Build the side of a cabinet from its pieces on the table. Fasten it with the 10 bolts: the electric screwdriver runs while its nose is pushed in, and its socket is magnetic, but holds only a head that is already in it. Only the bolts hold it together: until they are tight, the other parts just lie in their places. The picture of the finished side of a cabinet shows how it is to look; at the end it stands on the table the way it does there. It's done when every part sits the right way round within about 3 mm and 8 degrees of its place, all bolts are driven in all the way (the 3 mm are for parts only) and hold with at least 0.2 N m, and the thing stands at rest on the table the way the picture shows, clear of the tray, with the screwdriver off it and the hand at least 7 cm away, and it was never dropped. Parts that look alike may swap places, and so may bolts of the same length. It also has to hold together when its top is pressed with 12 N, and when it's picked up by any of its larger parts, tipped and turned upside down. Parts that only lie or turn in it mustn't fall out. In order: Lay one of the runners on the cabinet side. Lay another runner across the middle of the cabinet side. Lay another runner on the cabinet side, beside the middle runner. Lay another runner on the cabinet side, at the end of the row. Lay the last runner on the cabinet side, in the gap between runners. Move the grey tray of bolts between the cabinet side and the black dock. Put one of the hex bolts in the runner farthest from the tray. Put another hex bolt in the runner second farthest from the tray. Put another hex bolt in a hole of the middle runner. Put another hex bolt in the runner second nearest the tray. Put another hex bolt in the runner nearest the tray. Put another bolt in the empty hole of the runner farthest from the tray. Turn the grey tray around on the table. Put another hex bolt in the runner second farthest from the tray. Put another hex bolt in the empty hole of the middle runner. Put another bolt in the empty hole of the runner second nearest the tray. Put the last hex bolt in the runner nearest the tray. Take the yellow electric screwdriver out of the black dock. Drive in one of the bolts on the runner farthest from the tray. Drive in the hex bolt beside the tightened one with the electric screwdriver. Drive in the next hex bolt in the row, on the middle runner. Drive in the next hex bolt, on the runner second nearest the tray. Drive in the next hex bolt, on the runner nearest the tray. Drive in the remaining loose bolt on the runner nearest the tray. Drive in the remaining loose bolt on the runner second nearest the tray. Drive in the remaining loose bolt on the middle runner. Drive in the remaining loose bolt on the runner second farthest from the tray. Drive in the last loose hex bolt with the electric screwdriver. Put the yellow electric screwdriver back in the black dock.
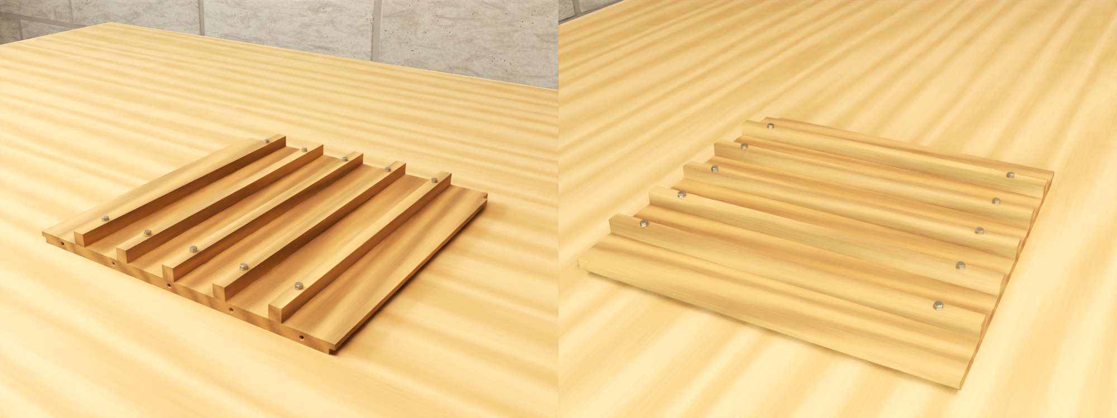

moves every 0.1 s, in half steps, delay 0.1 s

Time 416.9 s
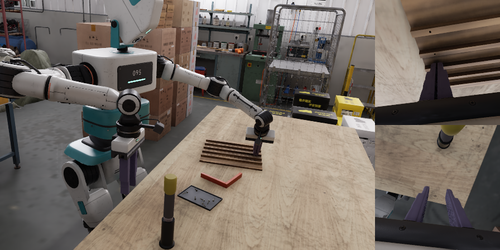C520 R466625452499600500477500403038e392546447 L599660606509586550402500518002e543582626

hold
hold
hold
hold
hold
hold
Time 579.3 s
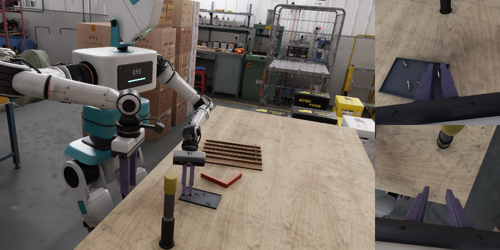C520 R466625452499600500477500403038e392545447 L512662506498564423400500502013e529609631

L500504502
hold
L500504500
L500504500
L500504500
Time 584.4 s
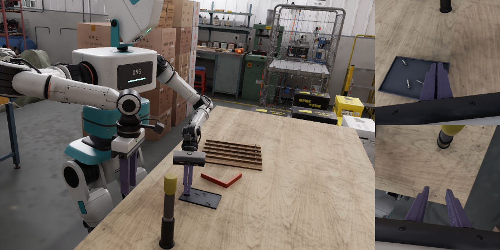C520 R466625452499600500477500403038e392546447 L512661507499565424400500502002e529609631

L511468543516502500500
L516476565523502499500
L521484585530504497500
L523488598533504497500
L522490600535504498500
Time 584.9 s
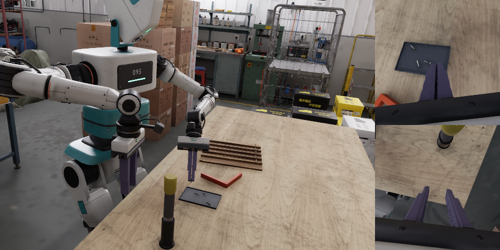C520 R466625452499600500477500403038e392545447 L517654524499579438400502504002e534598637

L524494602536504496500
L528496603536504496500
L527496605538504496500
L525496604538504496500e504458526
L527496605536502496500
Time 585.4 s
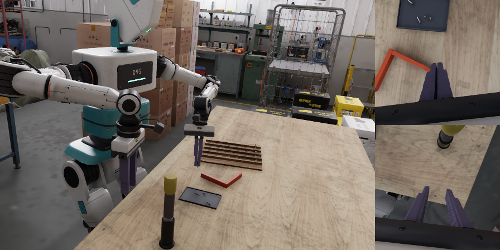C520 R466625452499600500477500403038e392545447 L523652552500594467400503508002e537586647

L529496605535502498500
L527496605537504498500
L528494603538504496500
L530494603536504496500
L530496603536504496500
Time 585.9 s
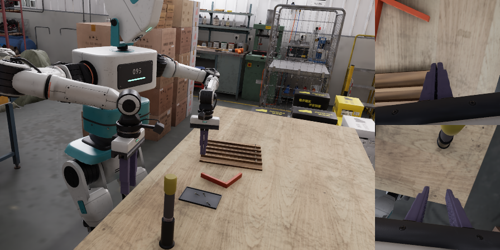C520 R466625452499600500477500403038e392545446 L531651581503600499401503512002e536578655

L530498603538502496500
L528498603538502496500
L528498601536504496500
L529498599536504496500
L524502590532502495500e495492513
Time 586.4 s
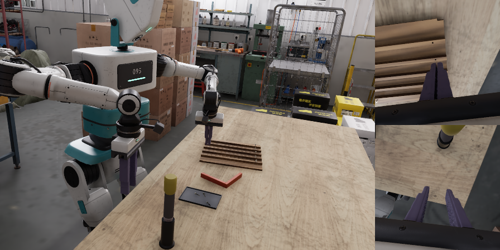C520 R466625452499600500477500403038e392545446 L538650609506595532401501516002e534574661

L519508576528502496500
L516514555519502498500
L510522535513502499500
L504524517
L501520504
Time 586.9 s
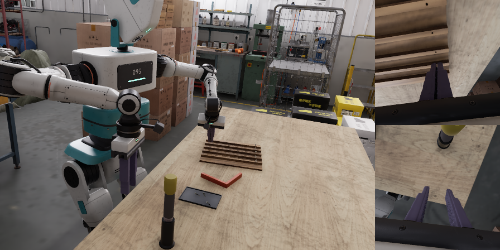C520 R466625452499600500477500403038e392545447 L543654625509586550402500518002e533574663

L500512500
hold
hold
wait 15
L500502508
L502506517
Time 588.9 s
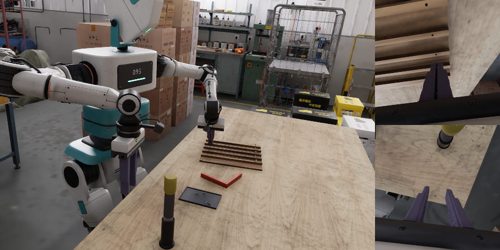C520 R466625452499600500477500403038e392545447 L543656625509586549402500518002e532575663

L501510521
L502510519
L501510513
L501508504
L500506500
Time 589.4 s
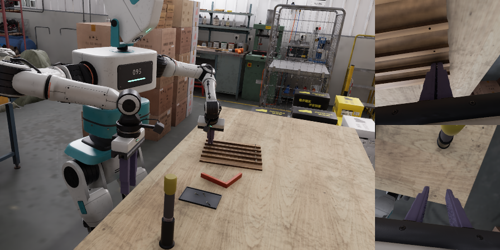C520 R466625452499600500477500403038e392545447 L543658630509586549402500518002e530575667

hold
hold
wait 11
L500500498
hold
hold
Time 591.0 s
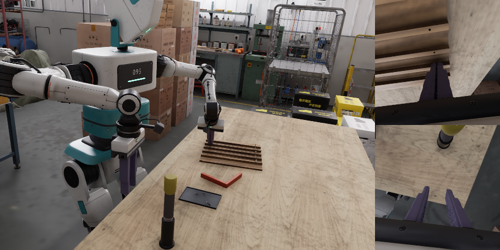C520 R466625452499600500477500403038e392545447 L543659629509586549402500518002e530575666

L500498500
hold
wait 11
L500502500
L502502500
hold
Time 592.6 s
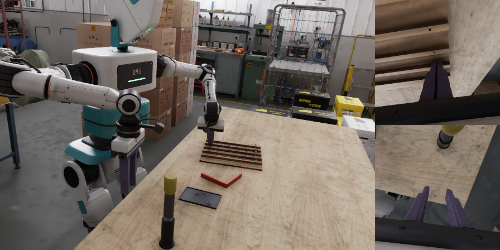C520 R466625452499600500477500403038e392545447 L543659629509586549402500518002e531575666

hold
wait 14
L500504500
L498506500
L498506500
L500504500
